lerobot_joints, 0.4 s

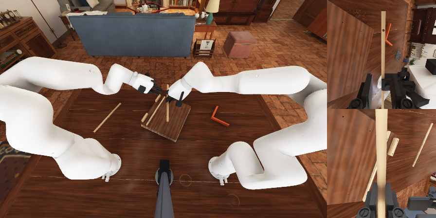R joints 96 -28 -60 140 5 35 32, 398 -23 233, 0 55 -84, 0 84 55, 10. L joints 42 -9 -25 135 67 57 -26, 449 57 255, 0 -84 -55, 1 -55 84, 27. Camera -87 2 799, 59 2 -81, 3 -100 0
{"right_j1.pos": 96.0, "right_j2.pos": -28.0, "right_j3.pos": -59.8, "right_j4.pos": 139.8, "right_j5.pos": 4.6, "right_j6.pos": 35.1, "right_j7.pos": 31.7, "right_grip.pos": 12, "left_j1.pos": 41.5, "left_j2.pos": -8.6, "left_j3.pos": -25.2, "left_j4.pos": 135.1, "left_j5.pos": 66.6, "left_j6.pos": 56.6, "left_j7.pos": -25.5, "left_grip.pos": 30}

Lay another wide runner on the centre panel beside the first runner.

{"right_j1.pos": 96.0, "right_j2.pos": -28.1, "right_j3.pos": -59.8, "right_j4.pos": 139.8, "right_j5.pos": 4.6, "right_j6.pos": 35.1, "right_j7.pos": 31.7, "right_grip.pos": 0, "left_j1.pos": 43.7, "left_j2.pos": -4.7, "left_j3.pos": -23.0, "left_j4.pos": 134.4, "left_j5.pos": 72.1, "left_j6.pos": 53.6, "left_j7.pos": -28.0, "left_grip.pos": 30}
